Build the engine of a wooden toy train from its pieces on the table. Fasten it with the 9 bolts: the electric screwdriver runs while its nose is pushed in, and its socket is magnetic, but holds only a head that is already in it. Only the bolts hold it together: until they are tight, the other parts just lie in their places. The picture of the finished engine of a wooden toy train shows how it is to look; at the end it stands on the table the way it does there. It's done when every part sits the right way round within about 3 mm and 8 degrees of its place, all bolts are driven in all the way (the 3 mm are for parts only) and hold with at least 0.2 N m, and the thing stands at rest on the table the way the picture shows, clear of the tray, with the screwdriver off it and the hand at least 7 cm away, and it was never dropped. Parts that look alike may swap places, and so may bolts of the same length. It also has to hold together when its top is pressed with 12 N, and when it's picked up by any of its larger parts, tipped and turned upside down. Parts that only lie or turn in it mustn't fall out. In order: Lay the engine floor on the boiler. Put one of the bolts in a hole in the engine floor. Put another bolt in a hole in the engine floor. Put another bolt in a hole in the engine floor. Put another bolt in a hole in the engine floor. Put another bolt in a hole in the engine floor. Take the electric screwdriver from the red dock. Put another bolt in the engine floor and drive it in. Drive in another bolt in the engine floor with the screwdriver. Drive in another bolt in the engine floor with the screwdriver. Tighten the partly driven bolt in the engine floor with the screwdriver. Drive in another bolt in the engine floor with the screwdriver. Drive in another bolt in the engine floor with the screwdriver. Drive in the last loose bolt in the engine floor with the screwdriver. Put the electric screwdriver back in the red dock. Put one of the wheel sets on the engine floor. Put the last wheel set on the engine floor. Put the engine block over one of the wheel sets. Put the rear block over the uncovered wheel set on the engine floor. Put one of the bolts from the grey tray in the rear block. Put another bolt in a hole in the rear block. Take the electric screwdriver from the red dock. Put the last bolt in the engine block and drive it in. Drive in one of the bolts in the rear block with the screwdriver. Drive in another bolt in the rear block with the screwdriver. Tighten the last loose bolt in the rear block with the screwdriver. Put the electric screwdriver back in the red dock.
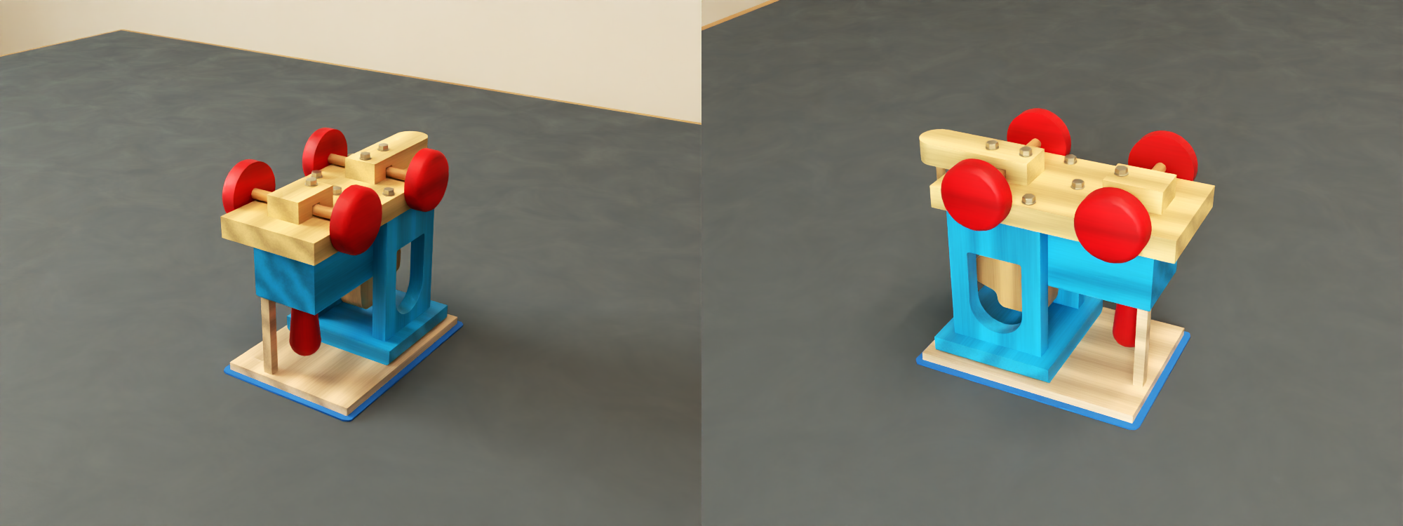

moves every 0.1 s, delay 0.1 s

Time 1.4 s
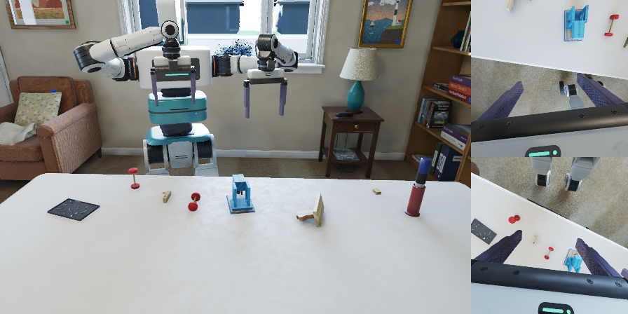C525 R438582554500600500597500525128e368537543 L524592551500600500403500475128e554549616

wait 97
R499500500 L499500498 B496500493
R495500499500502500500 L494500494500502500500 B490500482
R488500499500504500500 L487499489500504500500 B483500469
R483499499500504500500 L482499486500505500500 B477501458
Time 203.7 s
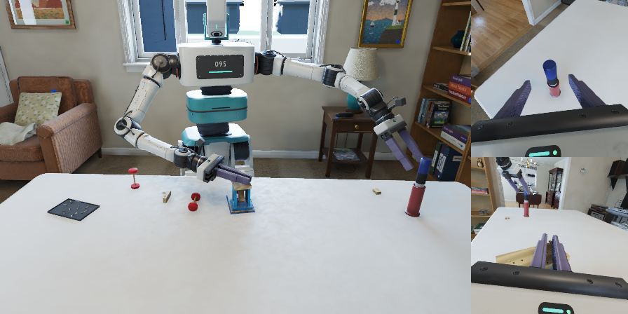C525 R509634497592514463462503407012e386610562 L650618496549571449427501432089e603564604

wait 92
R500499500
R500497500
R499493501
R497487502
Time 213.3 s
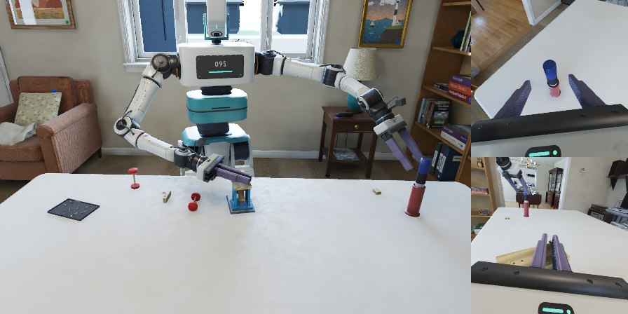C525 R509633497592514463462503407012e385609561 L650618496549571449427501432089e603564604

R494482504499499501500
R491478507497497503500
R490479510494494507505
R493484512489489513500
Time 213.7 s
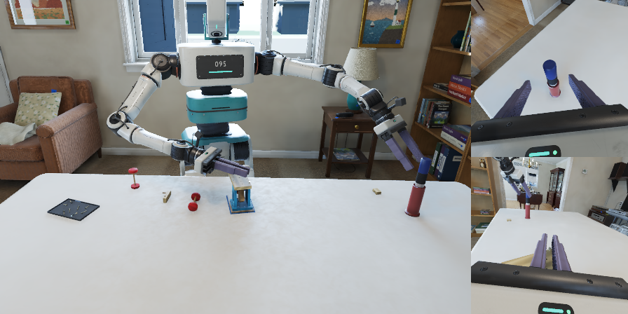C525 R506624499592516465465499406012e377596554 L650618496549571449427501432089e603564604

R497491514485483518510
R498497514482480521500
R498501514480479523514
R498502514479478524500e517434474
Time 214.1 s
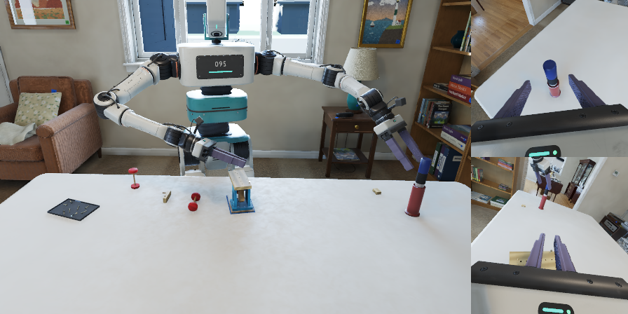C525 R505621505592535482493469405032e377571541 L650618496549571449427501431089e603564604

R498501513479479524515
R498500511480479525500
R497501510480480525514
R496500509479480525500
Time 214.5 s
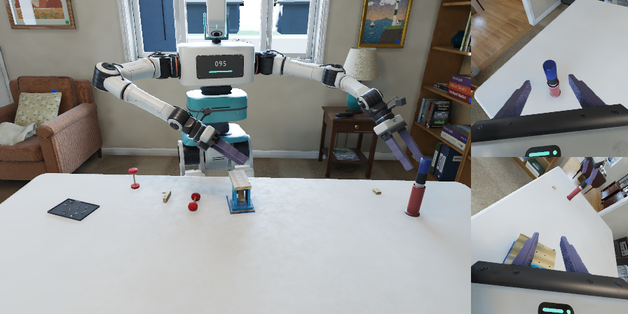C525 R504622511578563494537447424061e389543534 L650618496549571449427501431089e603564604

R495500508478481525513e536454500
R496499507478481525500e531471501
R496499505479482524512
R496498504479482524500
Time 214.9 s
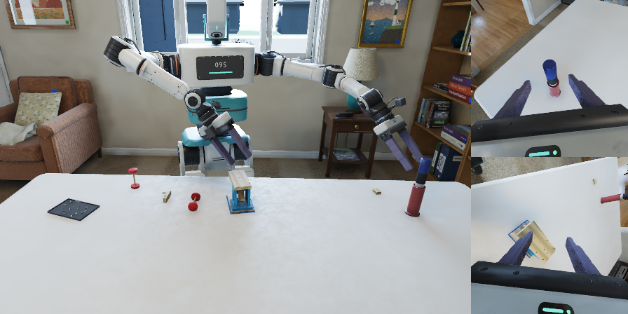C525 R501622514552585488575448459088e404527534 L650618496549571449427501432089e603564604

R496499504478482524508
R497498504478482524500
R497498503478482523505
R497498501480484522500
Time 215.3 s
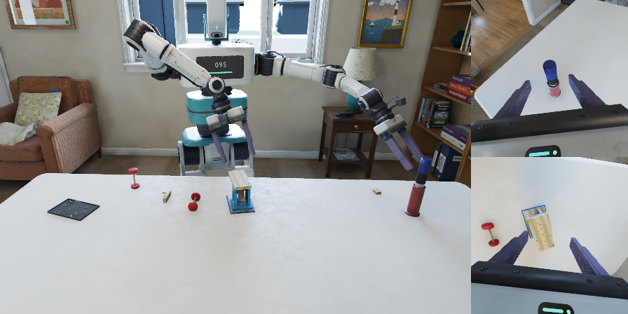C525 R500621516526591469596472498104e424515540 L650618496549571449427501432089e603564604

R497502499483487519500
R499509498488491513500
R500516496494495508500
R500519494498498503500e508518491
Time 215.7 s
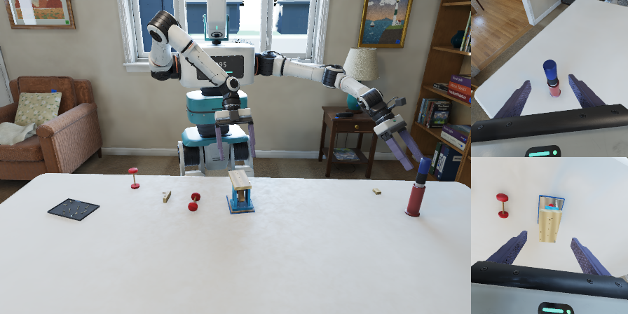C525 R499624515511587451598498518104e438514544 L650618496549571449427501432089e603564604

R500518495500500501504e499522486
R501514496500500500500e497519489
R501508497
R501503499
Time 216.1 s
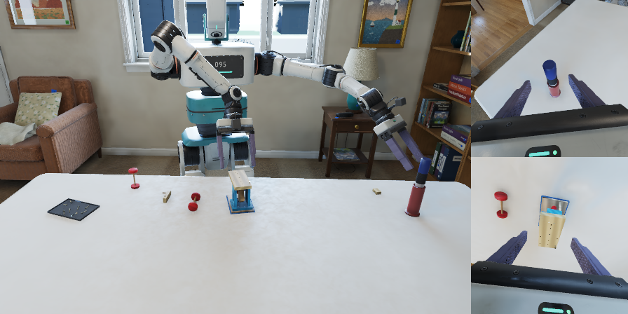C525 R499631513509586451598501519108e438522539 L649618496549571449427501432089e603564604

R500501500500500499497
hold
hold
hold
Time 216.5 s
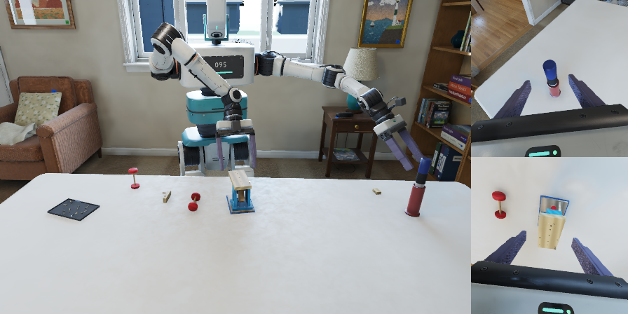C525 R499631512510586450598500519108e438522539 L649618496549571449427501432089e603564604

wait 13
R500500500500500500496
R500502500
R500505499500500500485
R500509498e499511495
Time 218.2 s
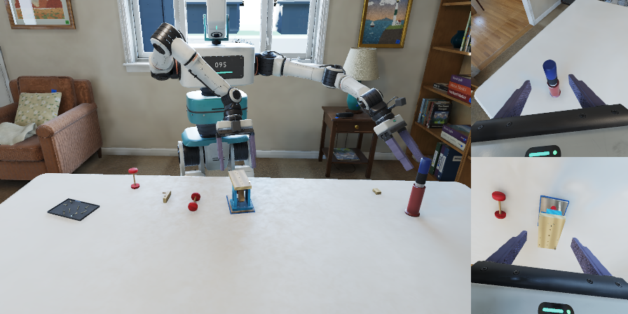C525 R499632512510586450598500519092e438522539 L650618496549571449427501432089e603564604

R500511498500499500489e497515492
R501512497e498516492
R501512496500500500497e499515494
R501511496e497515494
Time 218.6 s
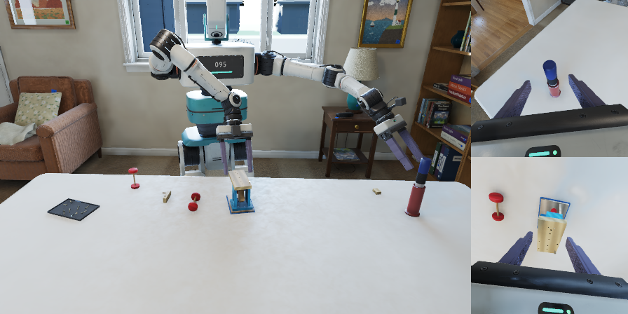C525 R499637511510586451598500520076e437529536 L650618496549571449427501432089e603564604

R500509496e496514494
R500507496e496513495
R500507497
R501505497
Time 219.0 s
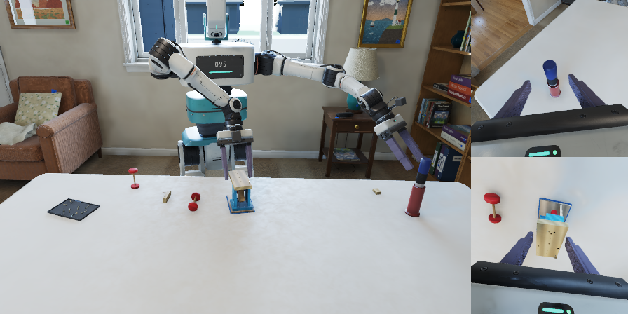C525 R499640510510586451598500520076e436534534 L650618496549571449427501432089e603564604

R501503498
hold
hold
R500500500
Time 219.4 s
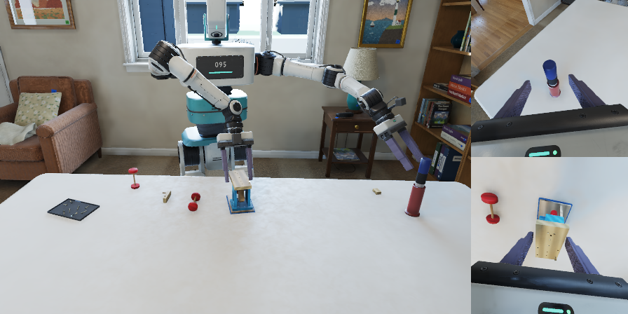C525 R500642509510586451598500520076e436535533 L650618496549571449427501432089e603564604

hold
R500500500500500500460
R500500500500500500460
R500500500500500500460
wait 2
R500500500500499500460
R500500500500499500490
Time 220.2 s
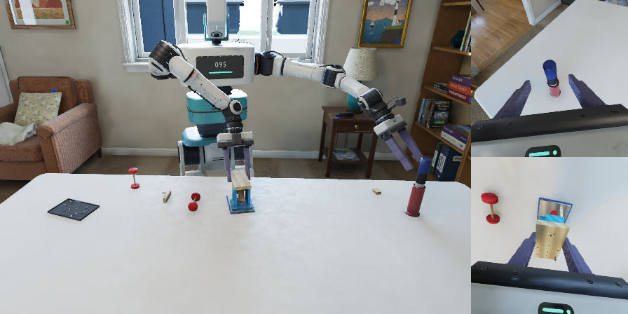C525 R499642509510586451598500520060e436535533 L650618496549571449427501432089e603564604

R500500500500500500490
R500500500500500500490
hold
hold
hold
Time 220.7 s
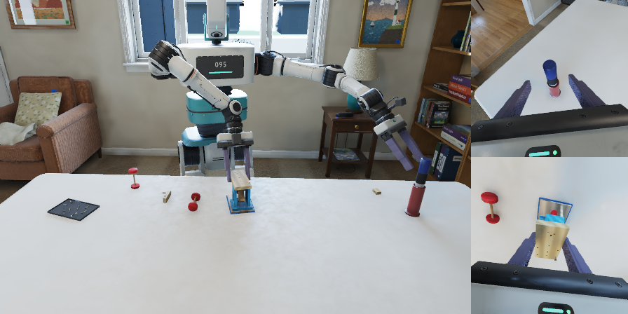C525 R499642509510586451598500521060e436535533 L650618496549571449427501432089e603564604

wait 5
R500498500
R500496500
R500494500
R501492499500501500500
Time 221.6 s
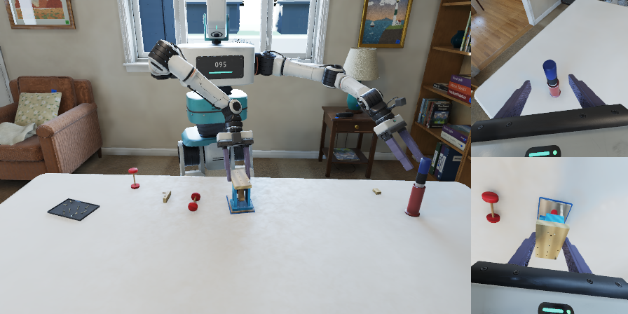C525 R499640509510586451598500521060e435534534 L650618496549571449427501432089e603564604

R501493499
R501497500500502500500
R501500502500502500500
R501500502500502500500
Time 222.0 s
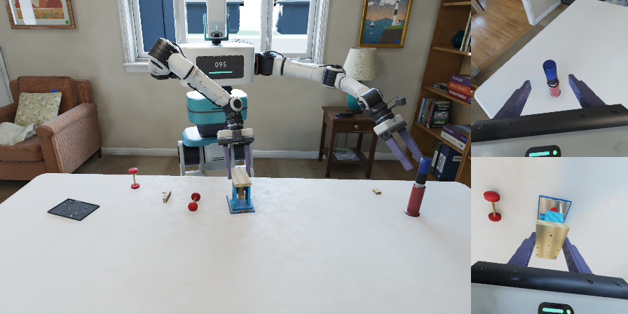C525 R500639509509587451598500518060e436533534 L650618496549571449427501432089e603564604

R501500501500502500500
R501501501
R500503501500501500500
R500504500
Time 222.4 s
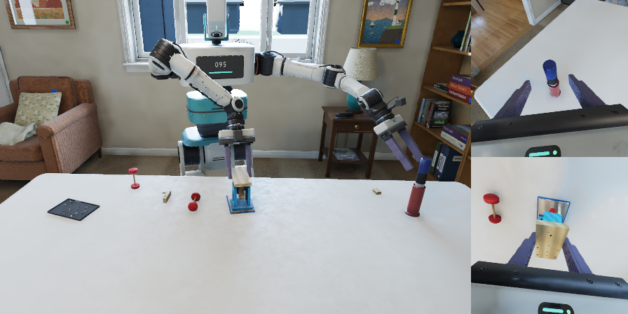C525 R500639510508587451599500516060e437534534 L650618496549571449427501432089e603564604

R500504499
R500503500
R500502500
R500502500
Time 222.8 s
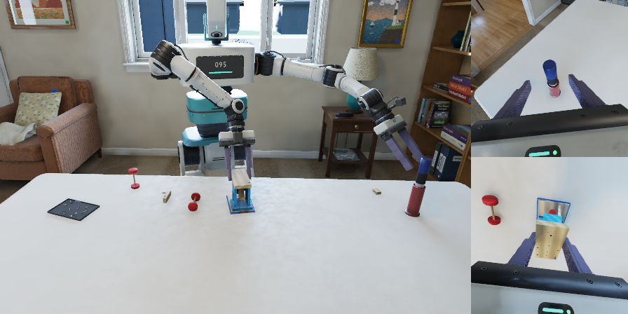C525 R500641509508587451599500516060e437535534 L650618496549571449427501432089e603564604

R500502500
R500502500
hold
R500501500
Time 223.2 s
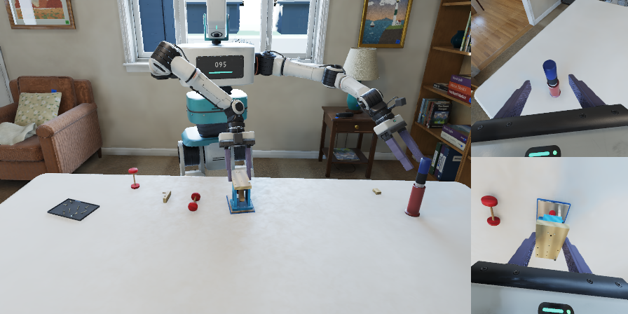C525 R500642509508587451599500516060e438536534 L650618496549571449427501432089e603564604

R500502500
hold
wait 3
R499501500
R499500500
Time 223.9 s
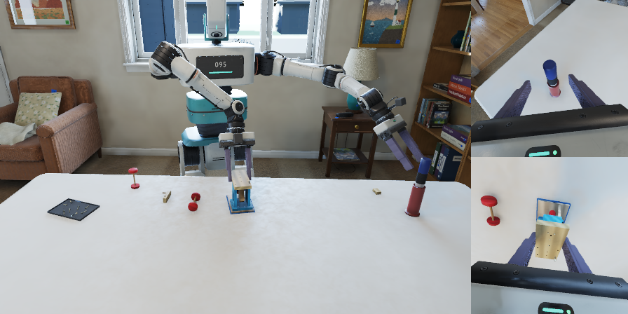C525 R500642509508586450599500516060e438536534 L650618496549571449427501432089e603564604

hold
R499501500
hold
R499502500500500500500
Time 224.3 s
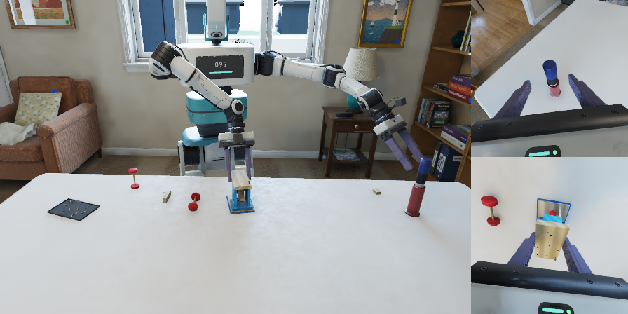C525 R500642509508586450599500516060e437536534 L650618496549571449427501432089e603564604

hold
hold
hold
hold
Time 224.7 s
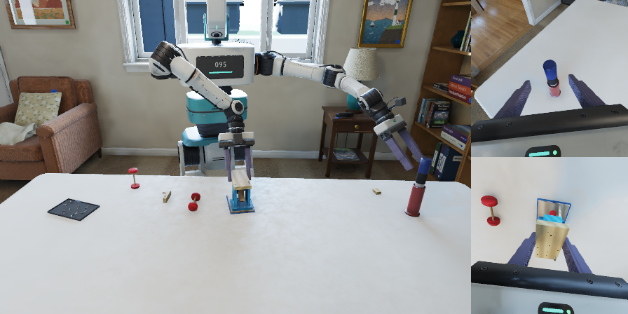C525 R500642509508586450599500516060e437536534 L650618496549571449427501432089e603564604

R500501500
R500501500500500500514
R500501500500500500512
hold
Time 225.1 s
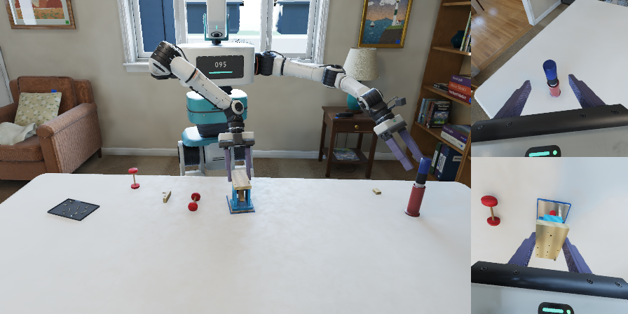C525 R500642509508586450599500516061e437536534 L650618496549571449427501432089e603564604

hold
hold
hold
hold
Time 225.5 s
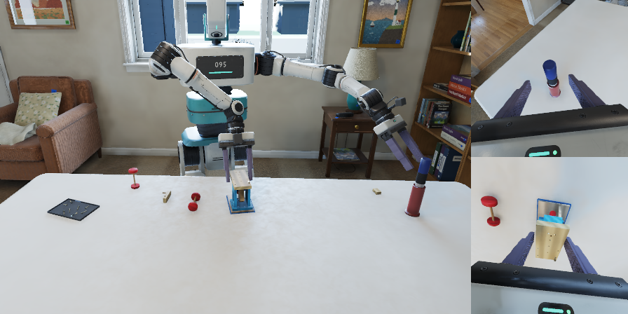C525 R500642509508586450599500516072e437536534 L650618496549571449427501432089e603564604

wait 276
R500499500
R500495500
R500489501
R500482502
R500476503
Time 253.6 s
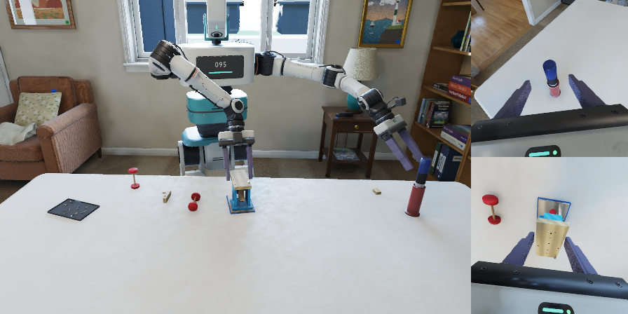C525 R500639510508586450599500516072e436533534 L650618496549571449427501432089e603564604

R499471505500501500500
R495470507501503499496
R481481504503511494500
R468495499505520490490
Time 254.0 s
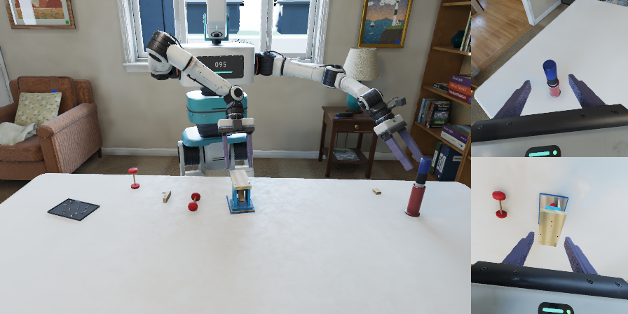C525 R498626512508587451599498512072e429525535 L650618496549571449427501432089e603564604

R458504495507526487500
R454507494508529486495
R452509494508530486500
R451510494507531487494
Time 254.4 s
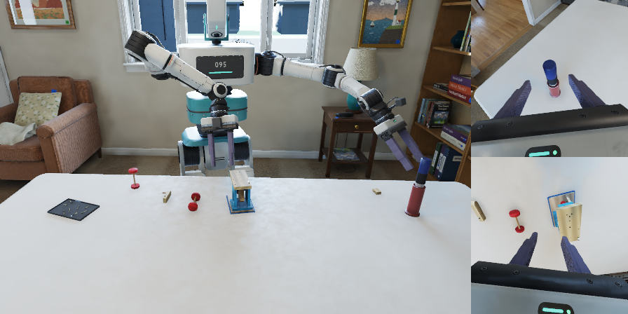C525 R480628510507590457593479471057e408528533 L650618496549571449427501432089e603564604

R451509494507532487500
R452508494507532488495e447520510
R453509494507532489500
R453509494507532490494
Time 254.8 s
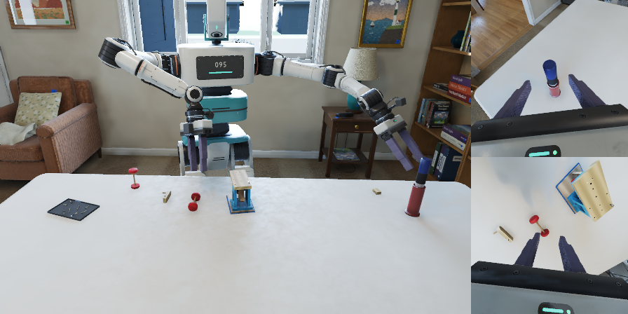C525 R458632507506593464563468429046e385536537 L650618496549571449427501432089e603564604

R454509494507532490500
R454510495507532490495
R453510494507533491500
R453509493507533492495
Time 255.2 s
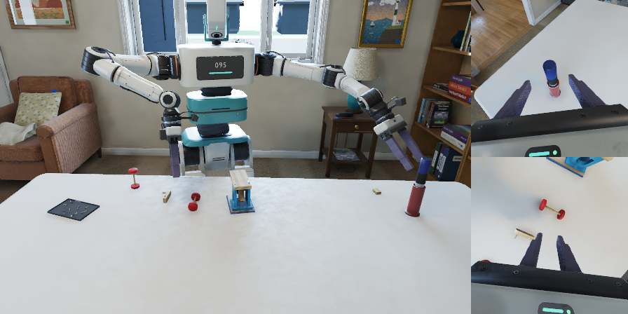C525 R438636505505596472516471406035e367543547 L650618496549571449427501432089e603564604

R453508493506533493500
R452508494506533494494
R453507494506533494500
R454507494506534494495
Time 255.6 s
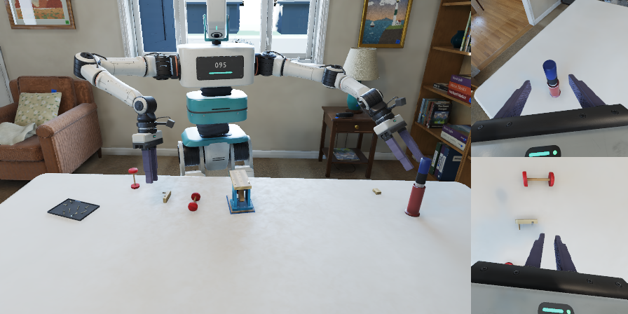C525 R417639501504598479464482408024e356548557 L650618496549571449427501432089e603564604

R453509495506534495500
R452510495506534496494
R453509494506534497500
R453509493506534498496
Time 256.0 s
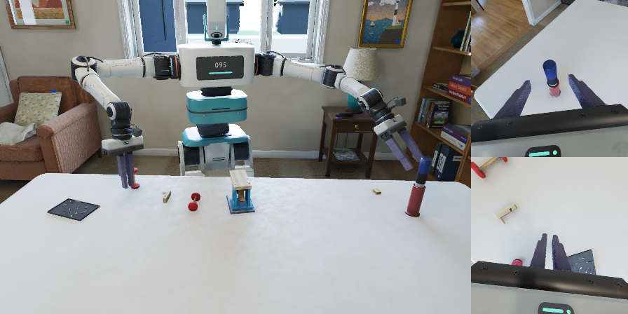C525 R396643499503599487422494438013e351551564 L650618496549571449427501432089e603564604

R453509493505533498500
R453509494505534499492
R452508494505534500500
R454507494505532500500e503499495
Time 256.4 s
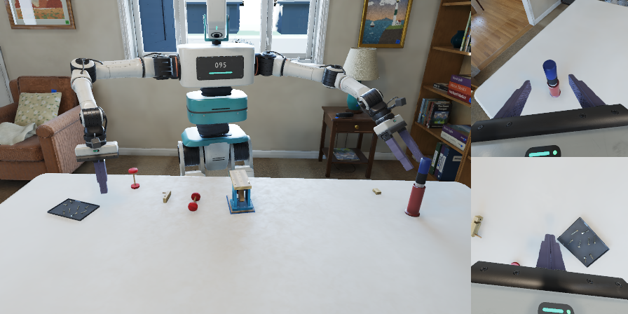C525 R375647496501600495401500485000e350553565 L650618496549571449427501432089e603564604

R464509496504525500500
R477512497502516501500
R489513498501508501500
R497512499
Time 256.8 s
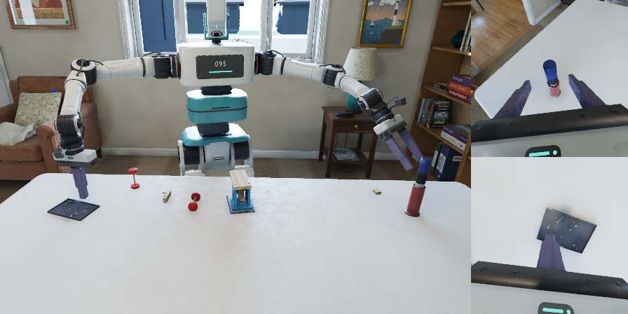C525 R362652494500600500402500519000e352554562 L650618496549571449427501431089e603564604

R499513500
R500513500
R500513500
R500511500
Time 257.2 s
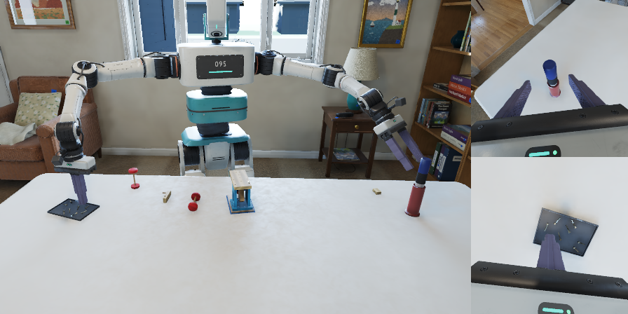C525 R361657494500600500402500519000e354555560 L649618496549571449427501432089e603564604

R500509500
R500506500
R502504501
R504502501
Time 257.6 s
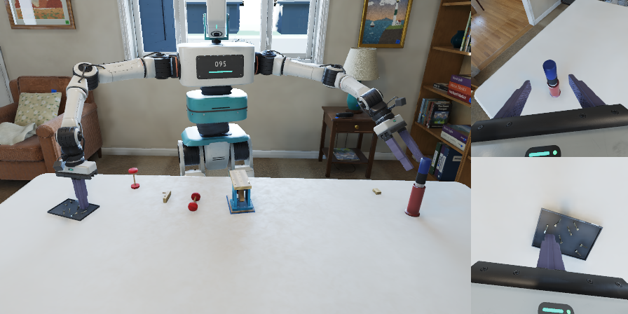C525 R361661494500600500402500519000e354556559 L650618496549571449427501432089e603564604

R506502501
R507501501
R506498502
R503493501
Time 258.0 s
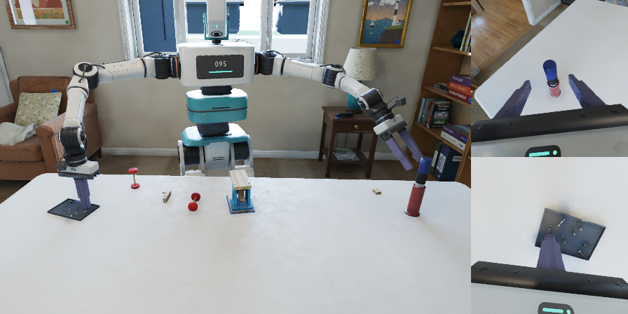C525 R364660494500600500402500519000e354556559 L650618496549571449427501432089e603564604

R502490500
R501490500
hold
hold
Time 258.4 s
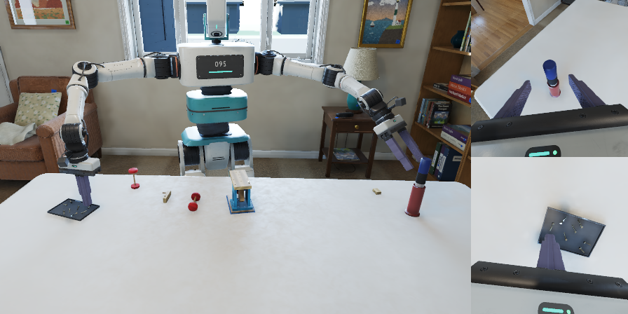C525 R364657494500600500402500519000e353555561 L650618496549571449427501432089e603564604

hold
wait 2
R500498500
R500495500
R498491501500500500521
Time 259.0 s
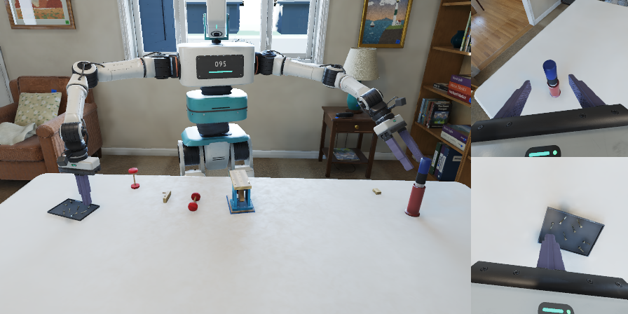C525 R364656494500600500402500519000e353555561 L650618496549571449427501432089e603564604

R494487503
R487483506500500500540
R477481511500500500540
R474483512500500500540
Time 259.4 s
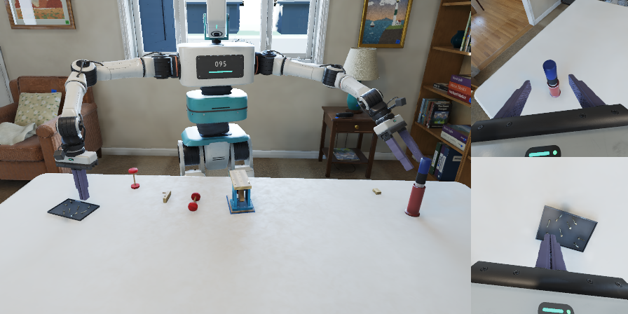C525 R360650496500600500402500519023e349553567 L650618496549571449427501432089e603564604

R479488510500500500540
R487494506500500500540
R494498503500500500540
R498500501500500500528
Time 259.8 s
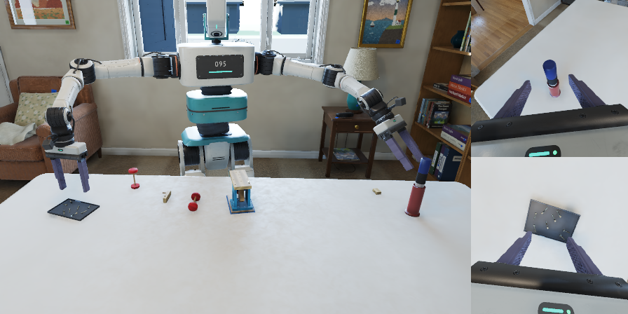C525 R353645500500600500402500519093e347553571 L650618496549571449427501432089e603564604

R500500500
hold
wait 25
R500500500500501500496
R500501500500505500500
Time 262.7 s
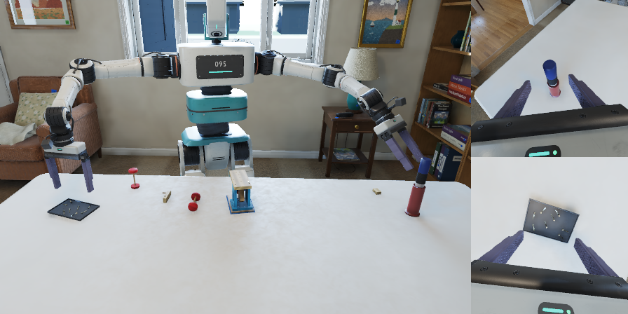C525 R352645500500600500402500520121e346553572 L650618496549571449427501432089e603564604

R500502500500510500486
R501503499500520500500
R501504499501530500489
R501505499501537500500
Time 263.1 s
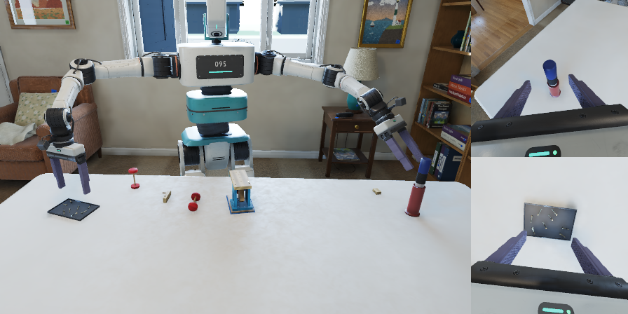C525 R352647500500600500412500548096e347554571 L650618496549571449427501432089e603564604

R502506499500540500489
R502506499500542500500
R501506500500542500489
R501507499500542500500
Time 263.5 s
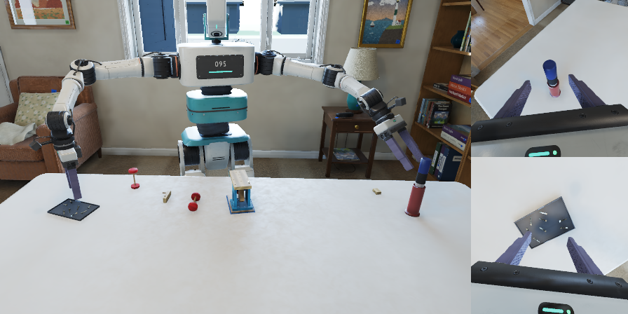C525 R353649500500600500457500590074e347554569 L650618496549571449427501432089e603564604

R501507499500543500489
R501507499500543500500
R501506499500542500489
R501506500500542500500
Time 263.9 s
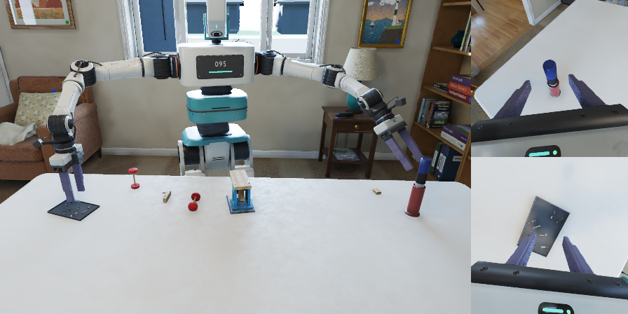C525 R353652499500600500520500598052e348555568 L650618496549571449427501432089e603564604

R501506499500543500489e502498496
R501507499500543500500
R500506499500542500491
R500507500500540500500
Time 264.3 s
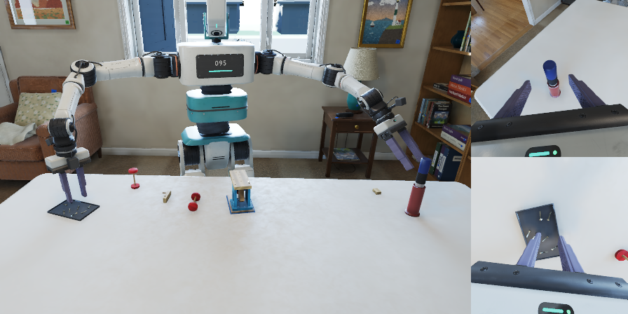C525 R353655500500600500576500566032e349555567 L650618496549571449427501432089e603563604

R501506499500538500496
R501504500500528500500
R500502500500515500500
R502502500501507499500e503495495
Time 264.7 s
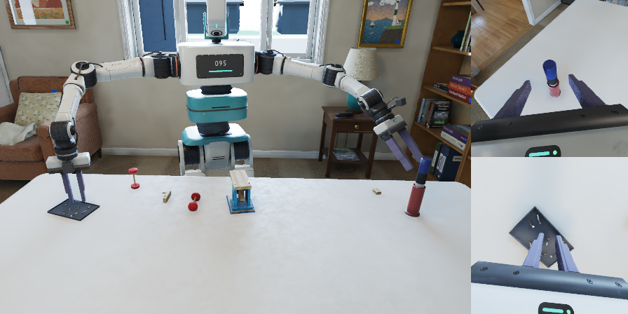C525 R353657499500600500596500529028e349556566 L650618496549571449427501432089e603563604

R504503500501505499500e507485488 Le500503500
R499501499500505500500e508479487
R495497499 Le501503500
Re502493498
